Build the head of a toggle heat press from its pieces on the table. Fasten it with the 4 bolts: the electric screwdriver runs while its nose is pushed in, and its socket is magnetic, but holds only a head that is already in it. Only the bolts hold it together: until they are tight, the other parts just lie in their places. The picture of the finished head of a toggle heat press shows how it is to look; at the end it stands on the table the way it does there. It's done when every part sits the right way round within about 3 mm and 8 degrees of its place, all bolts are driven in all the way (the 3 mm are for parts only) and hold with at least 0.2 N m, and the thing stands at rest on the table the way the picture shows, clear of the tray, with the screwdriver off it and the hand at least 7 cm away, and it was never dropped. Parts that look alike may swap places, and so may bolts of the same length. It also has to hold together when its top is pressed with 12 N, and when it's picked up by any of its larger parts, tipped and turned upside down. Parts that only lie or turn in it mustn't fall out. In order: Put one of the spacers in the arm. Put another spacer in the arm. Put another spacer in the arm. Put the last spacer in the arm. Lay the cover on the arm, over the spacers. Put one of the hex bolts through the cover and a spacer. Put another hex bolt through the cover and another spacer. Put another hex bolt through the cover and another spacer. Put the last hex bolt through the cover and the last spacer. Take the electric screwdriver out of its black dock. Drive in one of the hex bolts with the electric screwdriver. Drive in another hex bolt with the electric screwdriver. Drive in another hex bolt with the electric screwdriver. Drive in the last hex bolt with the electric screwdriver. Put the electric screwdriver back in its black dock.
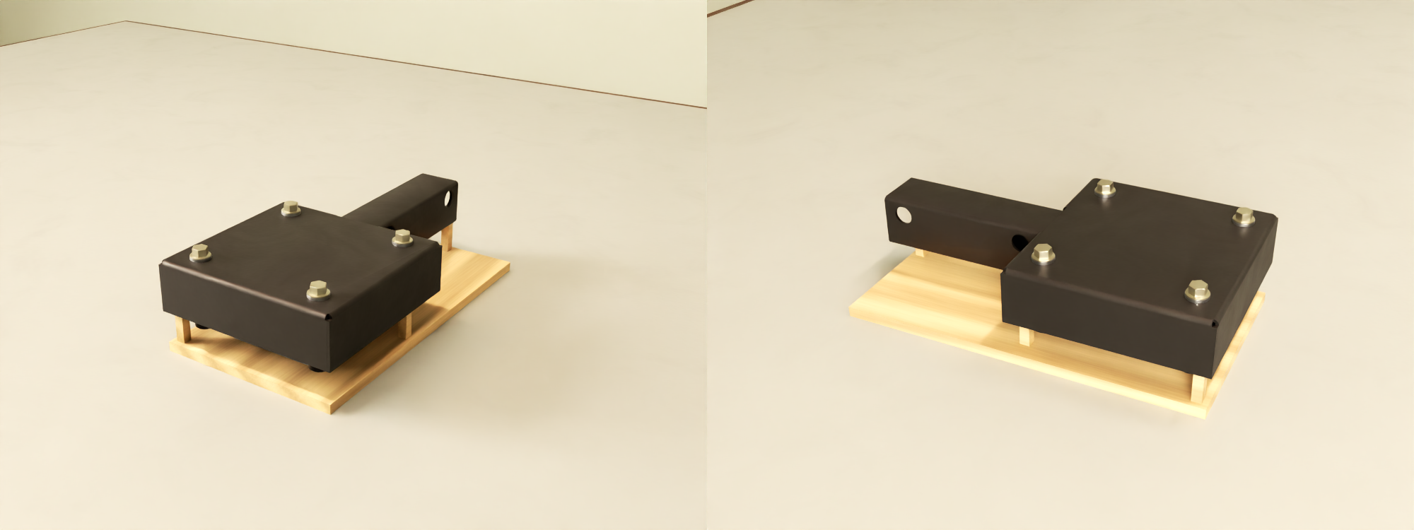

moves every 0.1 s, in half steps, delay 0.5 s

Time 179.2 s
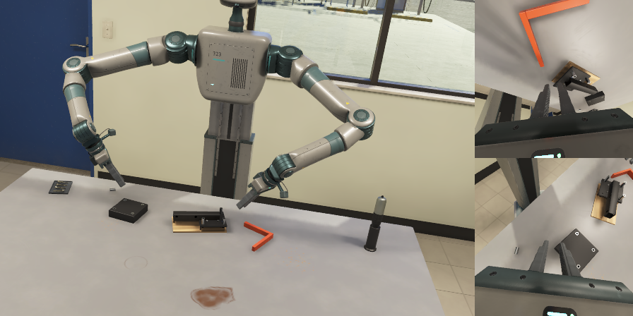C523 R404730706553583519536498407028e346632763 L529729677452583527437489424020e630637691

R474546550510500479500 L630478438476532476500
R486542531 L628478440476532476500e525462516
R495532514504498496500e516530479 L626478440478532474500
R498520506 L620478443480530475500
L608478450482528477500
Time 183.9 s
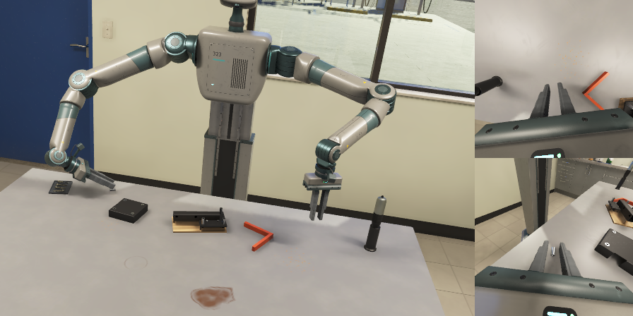C523 R390746731580553529534500406028e350646767 L594718646500600500403500475020e648615702

hold
R500498502500500500471
hold
hold
hold
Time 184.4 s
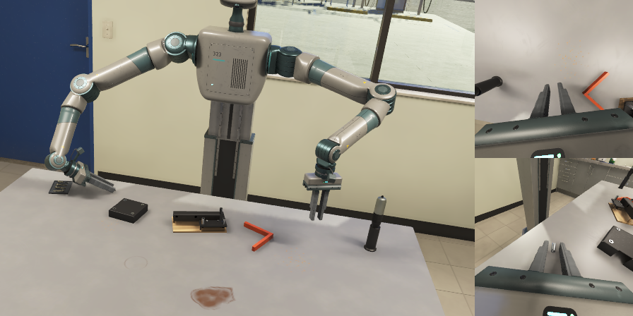C523 R390750730579553530536499407028e353650765 L594718646500600500403500475020e648615702

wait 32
R500496500
R502492500
R502482500
R506468500496498500500
R516456495488496499500
R533450487476492498500
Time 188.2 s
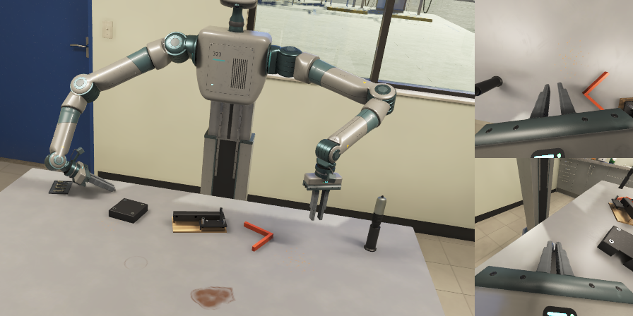C523 R390750730579553530536499407010e353650765 L594718646500600500403500475020e648615702

R556456476462486497500
R578468466448480498500
R595478459438474499500
R605484454432470499500
R609488452430468501500e498494502
